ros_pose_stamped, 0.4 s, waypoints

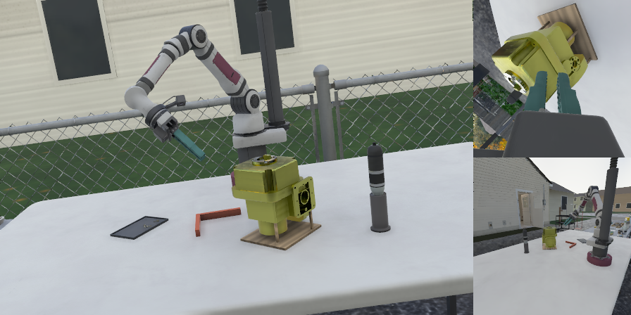R 414 -142 980, 37 64 -67, -83 -10 -54, 11. Camera 1689 -28 1258, -97 -2 -23, 2 99 -14
pose: {position: {x: 0.4139, y: -0.1423, z: 0.9799}, orientation: {x: -0.739, y: 0.540, z: 0.046, w: 0.401}}
gripper: {position: 0.0111}

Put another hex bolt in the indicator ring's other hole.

pose: {position: {x: 0.3755, y: -0.2067, z: 0.9439}, orientation: {x: -0.882, y: 0.377, z: -0.029, w: 0.281}}
